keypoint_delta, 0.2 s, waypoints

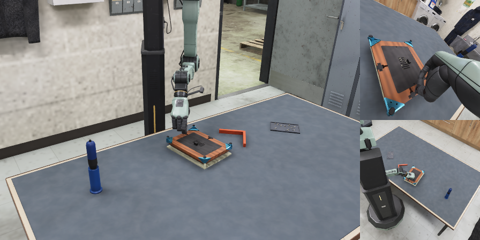R 27 773 1435, 6 100 -5, -16 -4 -99, 0, tips 22 47 128, 25 62 131, 8 52 85, -14 49 75. Base. Camera 836, 0 44 90, 100 -1 0

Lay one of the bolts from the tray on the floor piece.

R485499493497500499495500499t500502499i500498499m500500500r500500499 B500500500
